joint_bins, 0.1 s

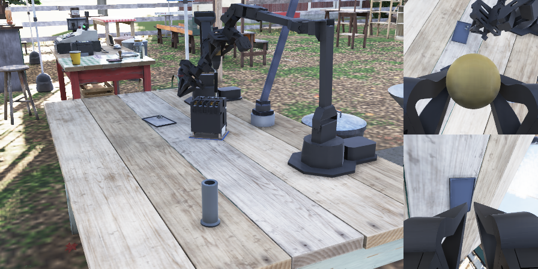R joints 71 -1 123 -52 57 -8, 300 -184 124, 68 -3 -73, 70 32 64, 10. L joints 70 3 78 0 67 0, 224 20 302, 19 -50 -85, -94 -35 0, 35. Camera 897 1484 525, -36 -88 -31, -92 39 -2

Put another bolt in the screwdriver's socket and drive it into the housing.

117 130 125 143 127 141 38 128 128 128 128 128 128 97
